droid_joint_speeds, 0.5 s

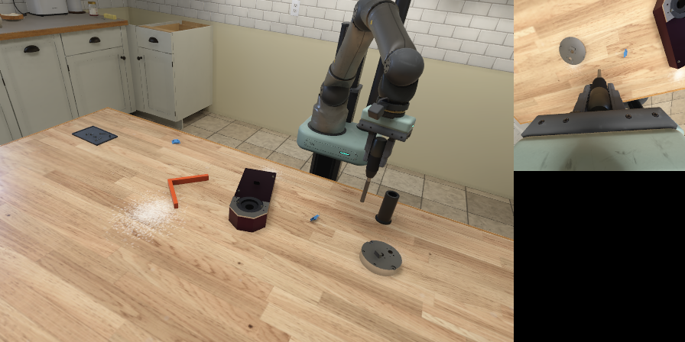R joints -27 30 -2 76 1 73 35, 565 252 239, 1 1 -100, -18 -98 -1, 30. Torso joints 430. Base. Camera 1333 289 617, -77 -36 -53, -46 88 8

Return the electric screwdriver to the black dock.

[-0.28, -0.24, 0.06, 0.31, -0.04, -0.07, 0.34, 1.00, 0.000, 0.000, 0.000, 0.000]
